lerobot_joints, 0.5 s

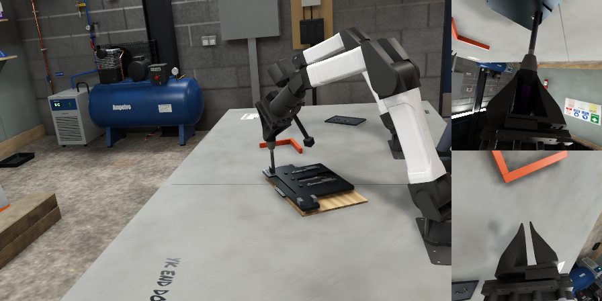R joints -32 29 84 52 74 46, 462 -464 68, 36 10 -93, 90 22 37, 13. L joints 39 22 86 21 90 -1, 472 -35 142, 60 -49 -63, 64 77 1, 30. Camera 276 1222 540, 25 -91 -32, -97 -23 -10
{"right_j1.pos": -32.4, "right_j2.pos": 29.1, "right_j3.pos": 83.5, "right_j4.pos": 52.4, "right_j5.pos": 74.2, "right_j6.pos": 46.2, "right_grip.pos": 17, "left_j1.pos": 39.2, "left_j2.pos": 21.7, "left_j3.pos": 86.4, "left_j4.pos": 21.1, "left_j5.pos": 90.1, "left_j6.pos": -0.7, "left_grip.pos": 40}

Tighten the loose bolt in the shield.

{"right_j1.pos": -44.6, "right_j2.pos": 32.6, "right_j3.pos": 75.7, "right_j4.pos": 58.2, "right_j5.pos": 80.0, "right_j6.pos": 28.4, "right_grip.pos": 18, "left_j1.pos": 39.2, "left_j2.pos": 21.7, "left_j3.pos": 86.6, "left_j4.pos": 20.9, "left_j5.pos": 90.2, "left_j6.pos": -0.6, "left_grip.pos": 26}
